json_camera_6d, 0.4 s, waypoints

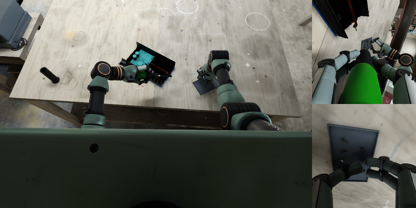R 289 -149 903, 5 23 97, -60 -77 22, 4, tips 0 -11 129, 12 10 131, -12 11 131. L -33 -143 746, 78 -8 62, 48 -56 -68, 20, tips 0 20 145, 12 -15 146, -12 -17 146. Base. Camera 830, 1 -36 -93
{"right": {"position": [0.289, -0.149, 0.903], "rotation": [-0.796, 0.597, -0.100, -0.603, -0.768, 0.216], "gripper": 0.004, "thumb": [0.000, -0.011, 0.129], "index": [0.012, 0.010, 0.131], "middle": [-0.012, 0.011, 0.131]}, "left": {"position": [-0.033, -0.143, 0.746], "rotation": [-0.399, -0.825, 0.401, 0.477, -0.560, -0.677], "gripper": 0.020, "thumb": [0.000, 0.020, 0.145], "index": [0.012, -0.015, 0.146], "middle": [-0.012, -0.017, 0.146]}, "base": [0.000, 0.000, 0.000]}

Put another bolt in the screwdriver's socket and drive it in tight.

{"right": {"position": [0.294, -0.148, 0.904], "rotation": [-0.800, 0.590, -0.104, -0.598, -0.774, 0.209], "gripper": 0.004, "thumb": [0.000, -0.011, 0.129], "index": [0.012, 0.010, 0.131], "middle": [-0.012, 0.011, 0.131]}, "left": {"position": [-0.028, -0.142, 0.744], "rotation": [-0.399, -0.826, 0.399, 0.482, -0.559, -0.675], "gripper": 0.006, "thumb": [0.000, -0.012, 0.128], "index": [0.012, 0.010, 0.135], "middle": [-0.012, 0.012, 0.131]}, "base": [0.000, 0.006, 0.000]}
